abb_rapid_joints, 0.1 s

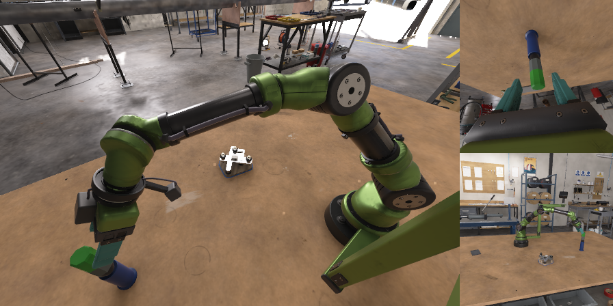R joints -40 43 35 64 -27 55 -34, 275 573 212, 3 56 -83, -100 6 1, 62. Camera 46 452 550, 57 -42 -70, -59 -80 0
MoveAbsJ [-40.5,43.4,35.1,64.0,-26.9,54.6,-34.2], vmax, fine, tool0;
g_MoveTo 61.6;

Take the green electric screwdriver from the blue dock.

MoveAbsJ [-40.4,43.3,35.0,64.2,-26.8,54.4,-34.0], vmax, fine, tool0;
